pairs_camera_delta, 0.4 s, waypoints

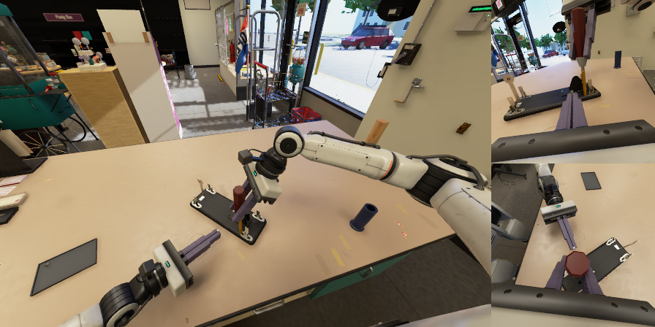R -29 144 486, -48 75 45, -26 -62 74, 30. L -97 231 528, 69 -30 66, 71 44 -54, 2. Base. Head -14 40. Camera 572, 0 -77 -64

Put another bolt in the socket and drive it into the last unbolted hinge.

R: position x=+0 y=-4 z=-4 rotation rx=-0.4 ry=-1.5 rz=-1.3 grip=-30 | L: position x=+0 y=+0 z=+0 grip=-1 | base forward=+0 left=+0 turn_left=+0.0
